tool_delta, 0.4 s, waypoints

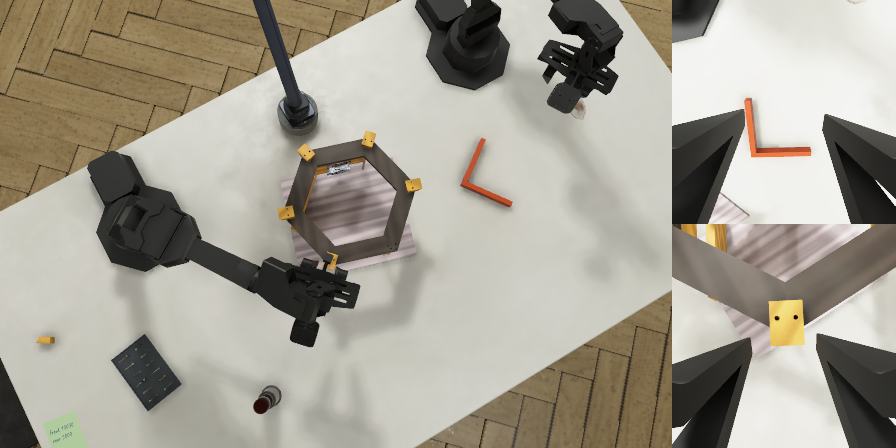R -15 1171 129, 12 91 40, 96 0 -29, 36. L 471 1146 508, -1 100 0, 86 1 -50, 44. Camera 1414, 0 98 19, 100 0 0

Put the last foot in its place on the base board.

R413449449500492545520 L500500500500500500499
